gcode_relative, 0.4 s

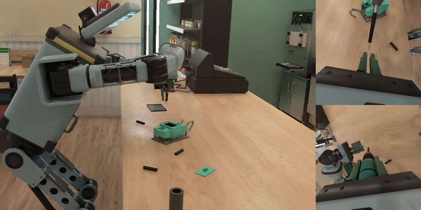R 516 171 232, 0 63 -77, 0 -77 -63, 37. L 512 320 113, 0 -69 -72, -100 5 -5, 9. Base. Camera 293 -1575 578, 9 96 -26, 100 -9 2

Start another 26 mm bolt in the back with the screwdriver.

T1 G91 G1 X1.4 Y-16.2 Z27.2 A-6.2 B0.0 C0.0 S0.0
T2 G91 G1 X-4.0 Y70.5 Z-20.4 A14.9 B-13.7 C-24.2 S9.7
